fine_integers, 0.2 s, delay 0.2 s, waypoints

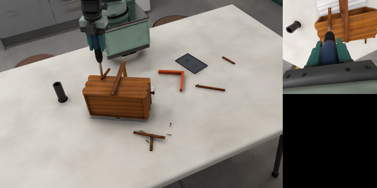R 340 -199 317, 4 -8 -100, 55 84 -5, 34. Camera 1240 -337 920, -67 22 -70, 39 92 -8
33995,-19920,31737,8771,29549,-998,3403

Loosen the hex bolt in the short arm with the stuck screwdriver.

33798,-19689,30836,8740,29425,-515,44
